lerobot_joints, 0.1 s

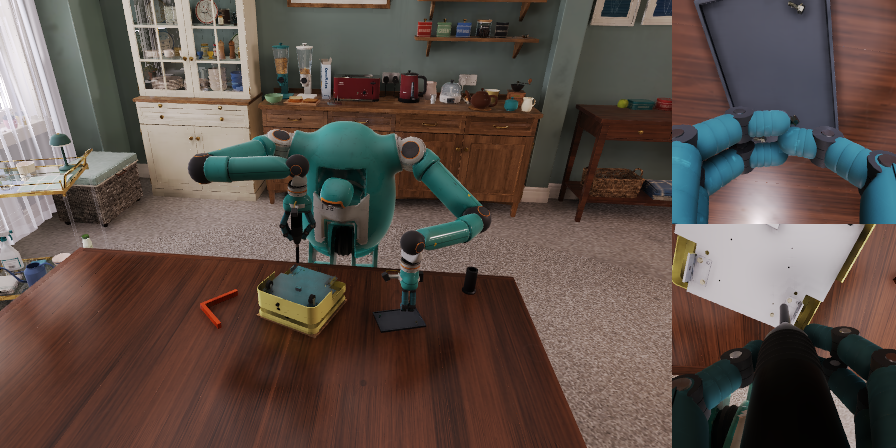R joints 84 56 -62 131 -84 96 -2, 309 -126 235, -1 -3 -100, 8 -100 3, 21, tips 0 -19 146, 12 21 146, -12 17 147. L joints 44 52 -44 107 62 -95 56, 408 231 49, 0 0 -100, -100 -5 0, 0, tips 0 5 129, 12 -5 130, -12 -4 130. Torso joints 486. Base. Camera 1551 108 922, -89 -8 -46, -9 100 1
{"right_j1.pos": 84.4, "right_j2.pos": 56.4, "right_j3.pos": -62.0, "right_j4.pos": 131.2, "right_j5.pos": -84.4, "right_j6.pos": 95.9, "right_j7.pos": -2.1, "right_grip.pos": 17, "right_thumb_x.pos": 0.0, "right_thumb_y.pos": -19.4, "right_thumb_z.pos": 145.6, "right_index_x.pos": 11.5, "right_index_y.pos": 21.4, "right_index_z.pos": 146.3, "right_middle_x.pos": -11.5, "right_middle_y.pos": 16.9, "right_middle_z.pos": 146.6, "left_j1.pos": 44.0, "left_j2.pos": 51.7, "left_j3.pos": -43.6, "left_j4.pos": 107.5, "left_j5.pos": 62.4, "left_j6.pos": -94.5, "left_j7.pos": 56.1, "left_grip.pos": 0, "left_thumb_x.pos": 0.0, "left_thumb_y.pos": 4.9, "left_thumb_z.pos": 128.6, "left_index_x.pos": 11.5, "left_index_y.pos": -4.6, "left_index_z.pos": 129.8, "left_middle_x.pos": -11.5, "left_middle_y.pos": -4.4, "left_middle_z.pos": 129.7, "t1.pos": 485.7, "forward.pos": 0.0, "left.pos": 0.0, "turn_left.pos": 0.0}

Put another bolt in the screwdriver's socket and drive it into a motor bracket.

{"right_j1.pos": 86.3, "right_j2.pos": 51.8, "right_j3.pos": -62.7, "right_j4.pos": 129.0, "right_j5.pos": -84.4, "right_j6.pos": 96.5, "right_j7.pos": 0.6, "right_grip.pos": 5, "right_thumb_x.pos": 0.0, "right_thumb_y.pos": 11.5, "right_thumb_z.pos": 128.7, "right_index_x.pos": 11.5, "right_index_y.pos": -7.7, "right_index_z.pos": 131.4, "right_middle_x.pos": -11.5, "right_middle_y.pos": -2.2, "right_middle_z.pos": 138.5, "left_j1.pos": 42.8, "left_j2.pos": 52.0, "left_j3.pos": -39.4, "left_j4.pos": 111.1, "left_j5.pos": 63.7, "left_j6.pos": -92.6, "left_j7.pos": 60.9, "left_grip.pos": 0, "left_thumb_x.pos": 0.0, "left_thumb_y.pos": 3.4, "left_thumb_z.pos": 127.7, "left_index_x.pos": 11.5, "left_index_y.pos": -2.9, "left_index_z.pos": 128.9, "left_middle_x.pos": -11.5, "left_middle_y.pos": -2.7, "left_middle_z.pos": 128.8, "t1.pos": 485.8, "forward.pos": -0.1, "left.pos": 0.1, "turn_left.pos": 0.0}
